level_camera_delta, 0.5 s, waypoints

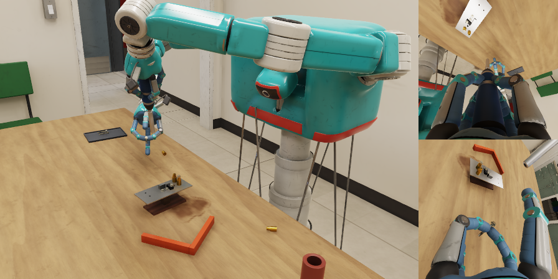R -189 443 1060, 5 59 -80, -99 -4 -9, 0, tips 0 -5 111, 76 0 122, 0 6 111, -75 0 122. L -150 244 892, -4 86 50, -79 28 -54, 20, tips 0 16 122, 17 0 121, 0 -18 121, -16 0 122. Base. Camera 1315, 0 38 92, 100 -1 0

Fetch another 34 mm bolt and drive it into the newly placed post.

R523512450488519473500t500505496i500500500m500492495r498500500 L500499500499500500485t500471477i462503467m501537470r538502467 B500500500
